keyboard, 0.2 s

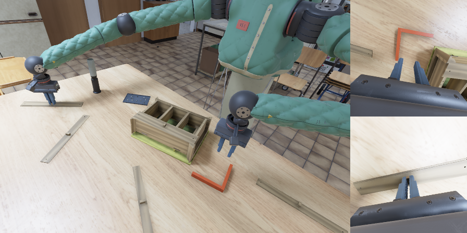R -617 605 798, 1 100 0, -99 1 -12, 7. L 232 493 428, -1 100 -1, -84 0 54, 30. Base. Camera 621, 6 63 78, 100 -9 0

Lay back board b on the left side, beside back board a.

R> x7 L> d40 f7 s24 e1
